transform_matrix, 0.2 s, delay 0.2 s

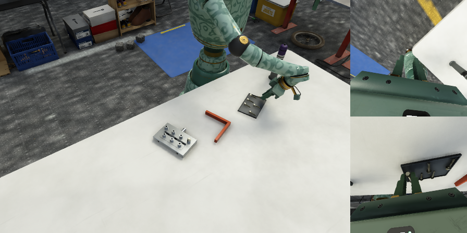R 472 -230 36, -49 -10 -86, 21 -98 0, 13. L 400 361 267, 0 0 -100, 30 -95 -1, 24. Base. Camera 758 -1227 911, -45 51 -74, 75 66 0
right matrix: 0.845 0.206 -0.493 0.472 0.180 -0.978 -0.102 -0.230 -0.504 -0.003 -0.864 0.036; gripper: 0.013
left matrix: 0.955 0.297 -0.003 0.400 0.297 -0.955 0.004 0.361 -0.002 -0.005 -1.000 0.267; gripper: 0.024
base: 0.000 0.000 0.000

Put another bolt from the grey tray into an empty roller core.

right matrix: 0.853 0.198 -0.483 0.470 0.165 -0.980 -0.112 -0.236 -0.495 0.016 -0.869 0.058; gripper: 0.000
